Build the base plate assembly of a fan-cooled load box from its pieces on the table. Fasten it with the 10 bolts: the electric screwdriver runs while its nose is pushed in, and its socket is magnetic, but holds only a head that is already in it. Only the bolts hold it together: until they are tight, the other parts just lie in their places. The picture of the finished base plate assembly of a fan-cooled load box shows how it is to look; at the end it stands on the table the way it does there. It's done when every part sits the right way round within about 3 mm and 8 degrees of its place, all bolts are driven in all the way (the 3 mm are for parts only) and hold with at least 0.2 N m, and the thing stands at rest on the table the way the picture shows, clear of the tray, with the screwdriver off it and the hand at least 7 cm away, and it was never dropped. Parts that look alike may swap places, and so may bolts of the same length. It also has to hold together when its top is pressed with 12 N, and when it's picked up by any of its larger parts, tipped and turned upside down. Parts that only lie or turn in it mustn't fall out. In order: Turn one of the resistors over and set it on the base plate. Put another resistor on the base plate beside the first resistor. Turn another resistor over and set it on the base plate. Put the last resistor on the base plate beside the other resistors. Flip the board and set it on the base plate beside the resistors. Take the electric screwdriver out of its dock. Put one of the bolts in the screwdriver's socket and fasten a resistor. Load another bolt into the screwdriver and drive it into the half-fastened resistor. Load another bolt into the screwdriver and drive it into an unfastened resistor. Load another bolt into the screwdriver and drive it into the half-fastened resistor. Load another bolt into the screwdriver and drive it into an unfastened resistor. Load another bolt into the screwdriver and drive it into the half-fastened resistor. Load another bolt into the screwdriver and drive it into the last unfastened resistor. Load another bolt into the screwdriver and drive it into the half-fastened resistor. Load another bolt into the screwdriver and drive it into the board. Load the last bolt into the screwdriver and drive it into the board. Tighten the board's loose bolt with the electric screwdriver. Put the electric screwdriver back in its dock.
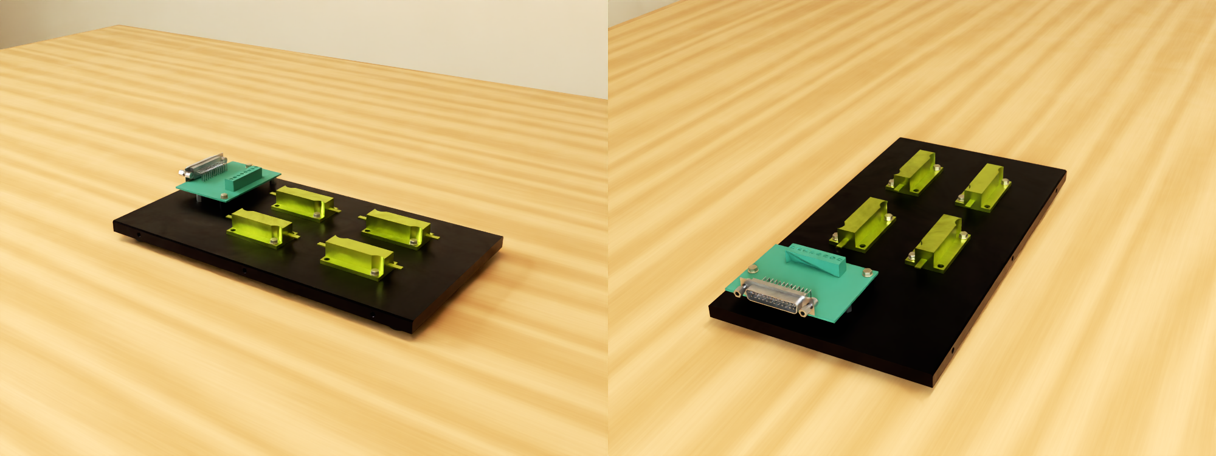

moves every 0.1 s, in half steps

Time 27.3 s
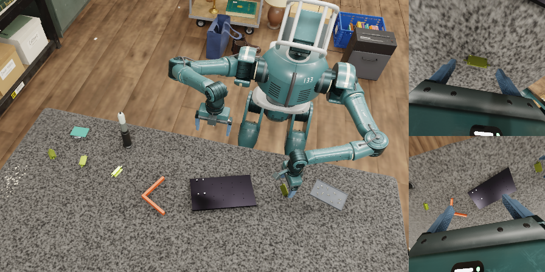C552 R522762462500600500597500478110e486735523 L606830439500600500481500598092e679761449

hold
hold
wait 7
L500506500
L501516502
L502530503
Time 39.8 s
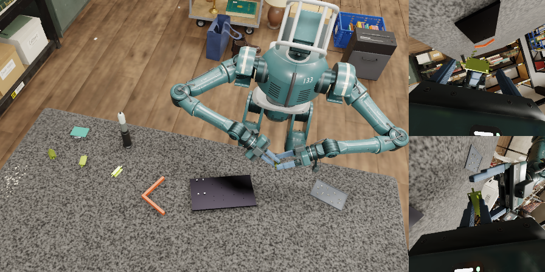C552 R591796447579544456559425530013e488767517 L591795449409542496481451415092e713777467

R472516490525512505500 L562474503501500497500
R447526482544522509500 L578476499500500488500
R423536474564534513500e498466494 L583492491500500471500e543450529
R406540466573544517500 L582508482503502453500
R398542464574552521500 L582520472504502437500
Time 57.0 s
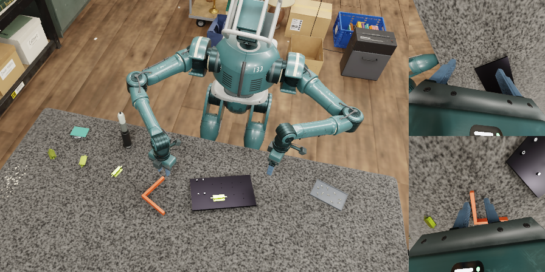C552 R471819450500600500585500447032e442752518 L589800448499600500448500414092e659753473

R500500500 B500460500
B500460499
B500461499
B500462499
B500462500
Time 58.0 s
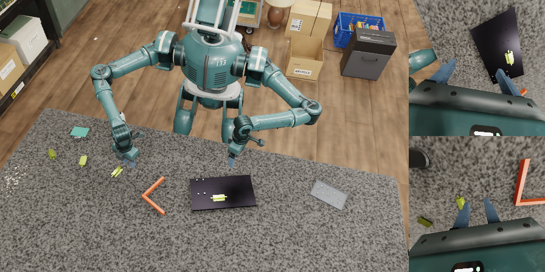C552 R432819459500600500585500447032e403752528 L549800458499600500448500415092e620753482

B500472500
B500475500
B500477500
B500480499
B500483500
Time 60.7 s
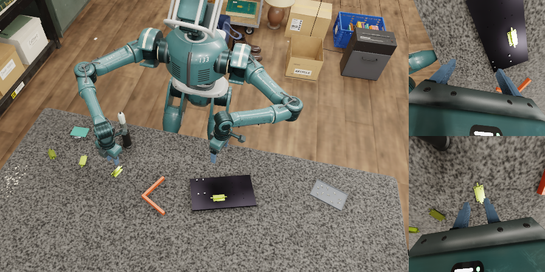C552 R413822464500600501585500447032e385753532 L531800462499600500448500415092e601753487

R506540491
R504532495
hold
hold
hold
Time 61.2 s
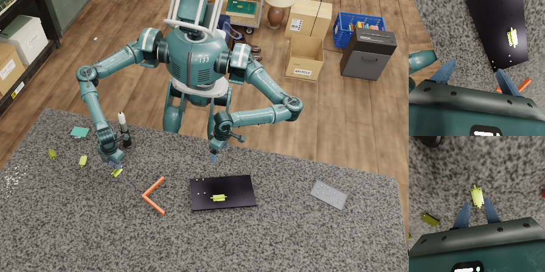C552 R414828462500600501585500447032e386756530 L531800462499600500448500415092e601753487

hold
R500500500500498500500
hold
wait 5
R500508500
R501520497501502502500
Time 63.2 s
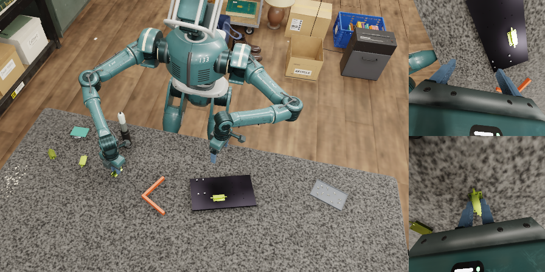C552 R414838462499600500585501447014e388761529 L531800462499600500448500415092e601753487

hold
hold
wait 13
R502492499
R509478499
R519458500
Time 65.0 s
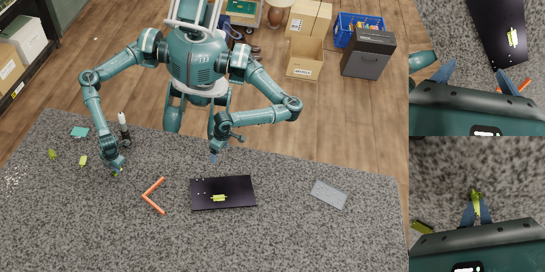C552 R415836461499600501585501447013e388760528 L531800462499600500448500415092e601753487

R532438501
R548430500
R572444496
R589464494
R598480493e540486459
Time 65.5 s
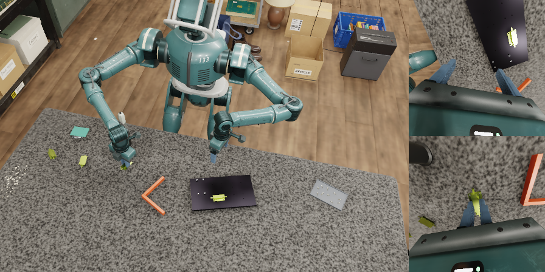C552 R430822461499600501585501447013e392754524 L531800462499600500448500415092e601753487

R599488495500502500500
R600492496
R593492499
R565496500
R537500502
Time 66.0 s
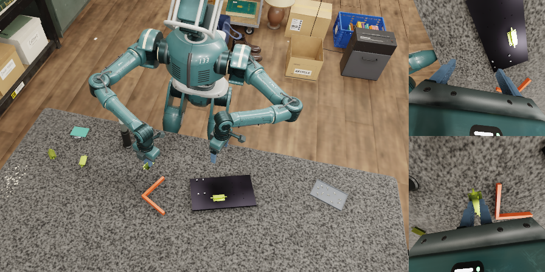C552 R454819460499600501584502446013e404752514 L531800462499600500448500415092e601754486

hold
R504500499
R500500500
hold
hold
B500502500
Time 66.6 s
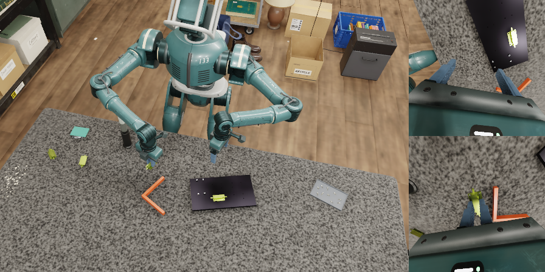C552 R456819460499600501584501446013e405753513 L531800462499600500448500415092e601754486

B500505500
B500509500
B500513500
B500517501
B500521501
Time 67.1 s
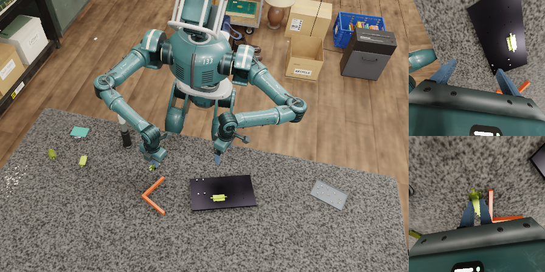C552 R461819459499600501584501446013e410753512 L536800461499600500448500415092e607754485

B500525500
B500528500
B500530501
B500533501
B500535501
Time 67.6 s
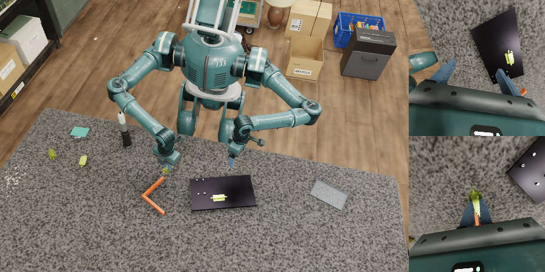C552 R476819455499600501584501446013e425753508 L551800457499600500448500414092e622754482

B501537501
B501537501
B500538500
B500538500
B500539501
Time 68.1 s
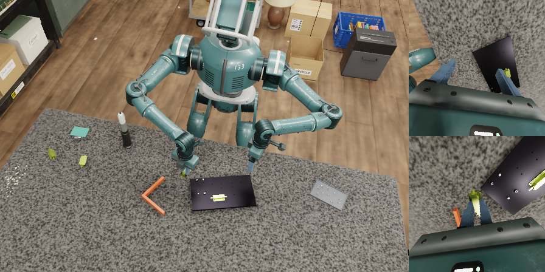C552 R494819450499600501584501446013e445753503 L569800453499600500448500414092e642754477

B500538501
B500536501
B500534501
B500533501
B500531500
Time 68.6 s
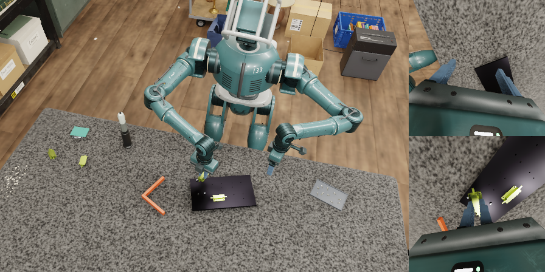C552 R516819445499600501585501447013e464753498 L590800448499600500449500414092e661754473

B500528500
B500524501
B500521501
B500517500
B500513500
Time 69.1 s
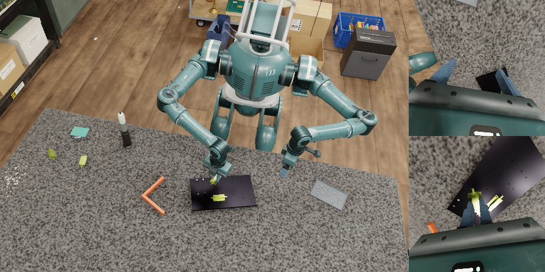C552 R527819442499600501585501447013e476753495 L602800445499600500449500414092e673754470

B500509500
B500505500
hold
hold
hold
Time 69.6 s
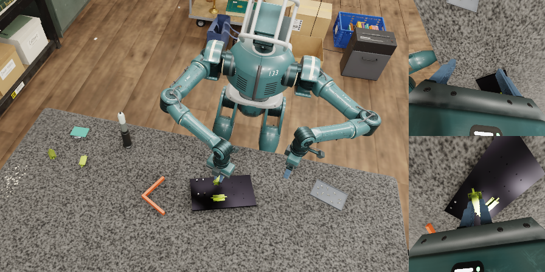C552 R530819441499600501585501447013e479753494 L605800444499600500449500414092e676754469

hold
hold
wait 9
R500500500500504500500
R500500500500520500500
R498502501500540500500
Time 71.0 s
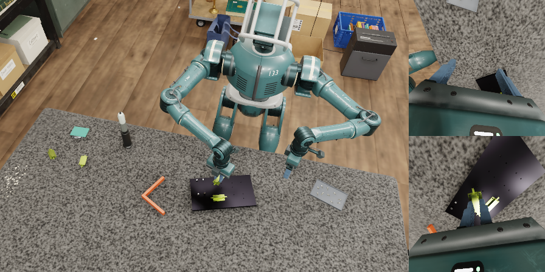C552 R530819441499600501581501442013e479753494 L605800444499600500449500414092e676754469

R498504501500566500500
R497506502499588498500
R497512502499592498500
R497518502500582500500
R497526499500554500500
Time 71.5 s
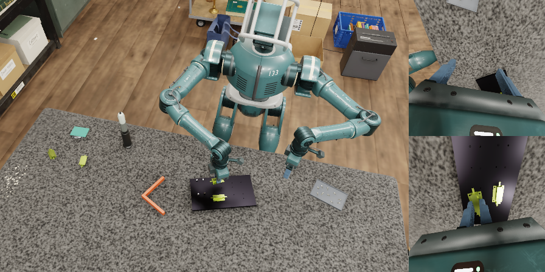C552 R529822442500600501522501403013e478754495 L605800444499600500449500414092e676754469

R497526499500528500500
R498516501
R500504500
hold
hold
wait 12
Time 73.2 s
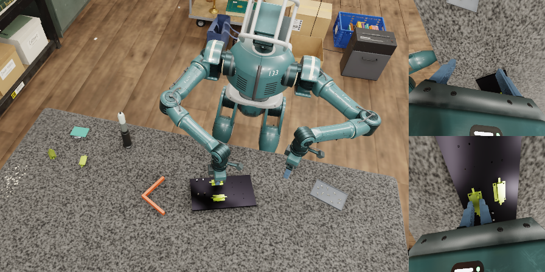C552 R529826442500600501510501401013e478756495 L605800444499600500449500414092e676754469

R500506500
R499512498499502498500
R499520498
R498524501
R498522501501500497500
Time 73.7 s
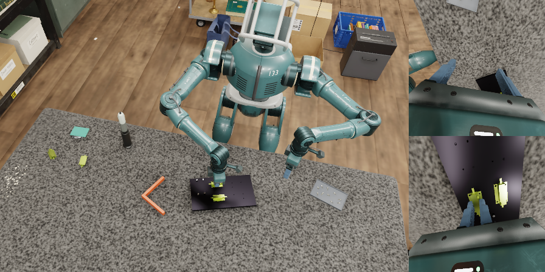C552 R529829442501600500509500400013e478758495 L605800444499600500449500414092e676754469

R499516498
hold
hold
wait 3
R500502500
R501504502
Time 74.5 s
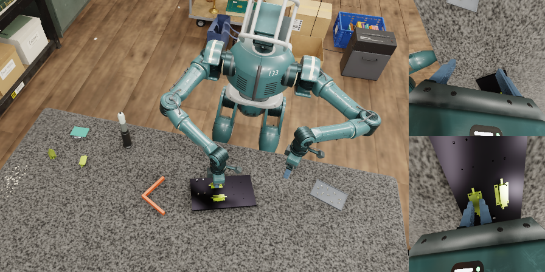C552 R529832442502600500509500400013e478760495 L605800444499600500449500414092e676754469

R501504502
R501504502
hold
R500504500
R502504499
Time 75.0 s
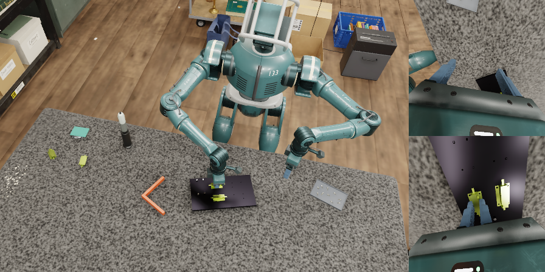C552 R529833442502600500509500400013e478760495 L605800444499600500449500414092e676754469

R502504499
R500504500
R498506501
R497506499
R499498498
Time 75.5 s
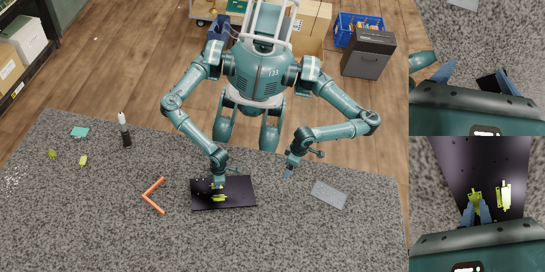C552 R529834442502600501509500400013e478761495 L605800445499600500449500414092e676754469

R499498498
hold
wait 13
R498504501
R498506501
R501506502
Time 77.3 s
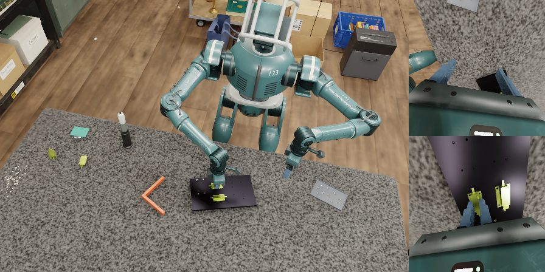C552 R529833442502600500509500400013e478761495 L605800445499600500449500414092e676754469

R503506501
R503504501
R506504501
R503504501
R500504500
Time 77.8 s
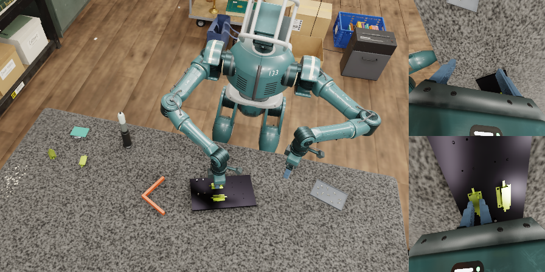C552 R529834442501600501510500400013e479761495 L605800445499600500449500414092e676754469

hold
hold
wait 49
R499504498500500500515
hold
hold
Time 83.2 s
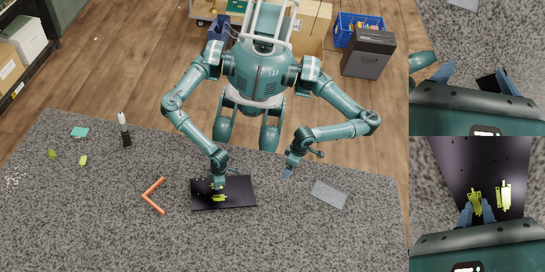C552 R529834442501600501509501400027e479761495 L605800444499600500449500414092e676754469

hold
R501494502
R501486502
R499466503
R501440504
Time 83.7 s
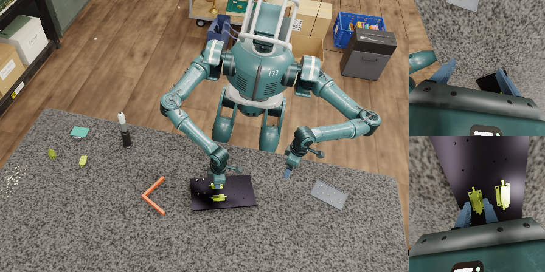C552 R529831442501600501509500400028e478759495 L605800444499600500449500414092e676754469

R490430507500512500540
R472440509500532500540
R444462510500556500540
R419484515502580499540
R404498518503594501540
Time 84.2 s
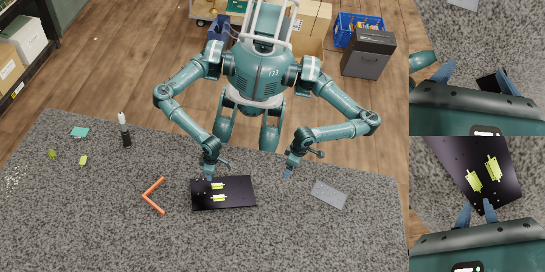C552 R518818445502600500471500404033e469753502 L605800444499600500449500414092e676754469

R399500521503600501540
R399498521503600501540
R398496519501600502540e454490554
R397498518501600502532
R397500518500600500500
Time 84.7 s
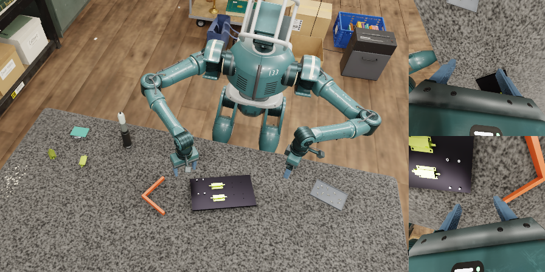C552 R493817450501600500409501458073e456752516 L605800444499600500449500414092e676754469

R398502519500600500500
R399500518501600502500
R401502520503600501500
R402504522501600502500
R402504522501600502500
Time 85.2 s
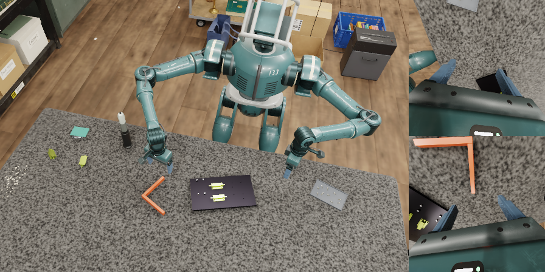C552 R464818456501600500417501557092e449753529 L605800444499600500449500414092e676754469

R403502520501600502500e488494529
R405504519500598500500 Le500504500
R406506521500594500500
R419506519501578502500
R446500512499554503500
